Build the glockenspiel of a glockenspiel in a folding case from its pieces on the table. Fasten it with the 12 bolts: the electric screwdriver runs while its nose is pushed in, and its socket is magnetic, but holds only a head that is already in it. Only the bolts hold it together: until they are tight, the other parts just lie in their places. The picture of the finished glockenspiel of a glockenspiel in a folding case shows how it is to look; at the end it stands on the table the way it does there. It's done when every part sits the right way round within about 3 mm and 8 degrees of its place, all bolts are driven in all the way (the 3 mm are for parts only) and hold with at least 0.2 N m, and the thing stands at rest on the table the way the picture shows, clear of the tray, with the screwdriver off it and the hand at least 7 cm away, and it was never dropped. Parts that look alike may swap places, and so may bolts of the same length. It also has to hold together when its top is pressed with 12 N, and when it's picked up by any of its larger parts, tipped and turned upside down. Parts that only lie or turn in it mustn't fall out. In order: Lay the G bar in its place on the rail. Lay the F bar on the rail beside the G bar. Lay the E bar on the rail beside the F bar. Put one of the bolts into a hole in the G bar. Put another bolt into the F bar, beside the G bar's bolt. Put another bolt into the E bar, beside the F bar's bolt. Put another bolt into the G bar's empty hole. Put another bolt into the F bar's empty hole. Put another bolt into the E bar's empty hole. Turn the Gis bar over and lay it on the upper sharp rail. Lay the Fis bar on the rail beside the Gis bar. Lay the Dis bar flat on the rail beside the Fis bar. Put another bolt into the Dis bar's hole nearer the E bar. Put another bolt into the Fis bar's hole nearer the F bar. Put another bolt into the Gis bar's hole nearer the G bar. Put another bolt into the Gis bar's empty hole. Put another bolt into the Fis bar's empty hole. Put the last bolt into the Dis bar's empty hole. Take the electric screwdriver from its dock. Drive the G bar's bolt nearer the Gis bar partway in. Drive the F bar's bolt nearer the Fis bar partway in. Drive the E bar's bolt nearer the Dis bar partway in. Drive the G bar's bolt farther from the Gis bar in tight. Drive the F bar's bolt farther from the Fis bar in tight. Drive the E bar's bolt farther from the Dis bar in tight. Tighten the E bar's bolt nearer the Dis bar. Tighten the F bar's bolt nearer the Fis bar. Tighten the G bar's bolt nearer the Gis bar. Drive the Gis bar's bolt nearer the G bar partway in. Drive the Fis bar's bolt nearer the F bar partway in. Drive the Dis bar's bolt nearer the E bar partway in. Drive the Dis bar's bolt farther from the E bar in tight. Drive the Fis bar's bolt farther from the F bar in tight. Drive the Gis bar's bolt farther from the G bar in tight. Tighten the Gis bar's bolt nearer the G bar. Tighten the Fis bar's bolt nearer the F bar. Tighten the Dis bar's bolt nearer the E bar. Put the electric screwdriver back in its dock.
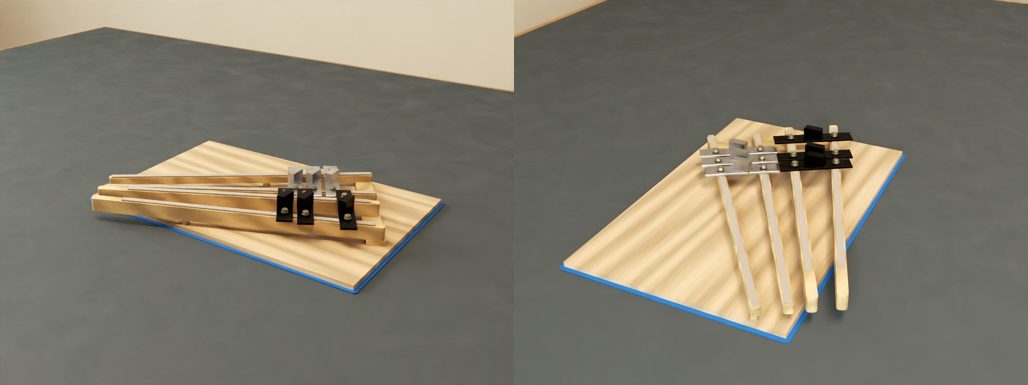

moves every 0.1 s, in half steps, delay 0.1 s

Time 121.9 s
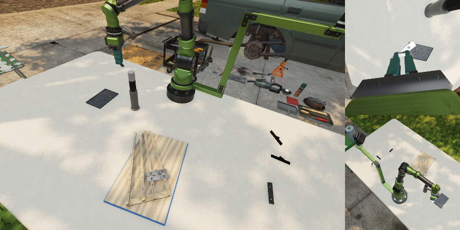C544 R440596436500600500500500400017e511513424

R510460422500476500500
R513460421498474499500
R517462420498474499500
R523466419500474500500
R529474418500472500500
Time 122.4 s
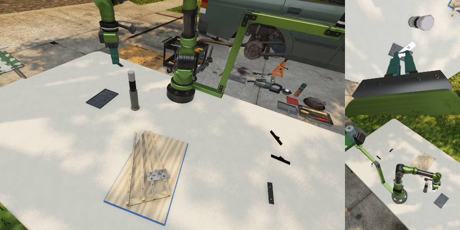C544 R443585414499600500524501403017e517511430

R535484416500470500500
R544492415498468499500
R550500417498468499500
R553506420500470500500
R556514425500470500500
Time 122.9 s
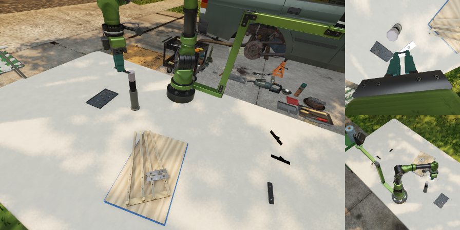C544 R454582391499600500551501414017e518511433

R559522432498472499500
R558528436498474499500
R555534439500474500500
R552540439500476500500
R548542436498476499500e525510449
